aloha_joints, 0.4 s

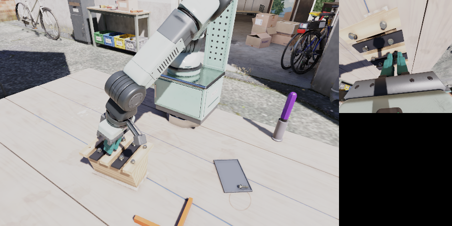R joints -45 56 -46 100 25 42 81, 492 8 159, 1 -35 -94, 100 5 0, 14. Camera 817 419 596, -72 -45 -53, -55 84 2
[-0.784, 0.974, -0.807, 1.738, 0.429, 0.737, 1.409, 0.14]

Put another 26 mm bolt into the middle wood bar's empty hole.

[-0.783, 0.978, -0.803, 1.739, 0.433, 0.730, 1.408, 0.00]
